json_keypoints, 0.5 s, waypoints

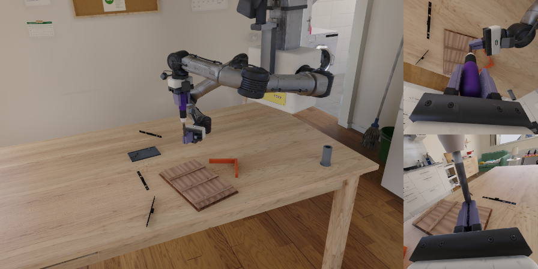R 519 -96 134, 91 41 0, 41 -91 0, 2. L 524 -95 318, 0 -1 -100, -100 -3 0, 34. Base. Camera 1201 984 763, -52 -73 -43, -80 60 -4
{"right": {"points": [409.5, -145.0, 133.7, 514.5, -85.8, 133.8, 523.4, -105.7, 133.8]}, "left": {"points": [524.0, -94.7, 438.0, 497.3, -96.0, 317.9, 551.6, -94.6, 318.1]}, "base": [0.0, 0.0, 0.000]}

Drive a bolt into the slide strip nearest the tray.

{"right": {"points": [409.9, -145.3, 135.2, 515.1, -86.8, 136.0, 523.4, -105.0, 136.1]}, "left": {"points": [523.2, -95.3, 439.4, 512.8, -95.7, 319.4, 534.2, -95.1, 319.5]}}
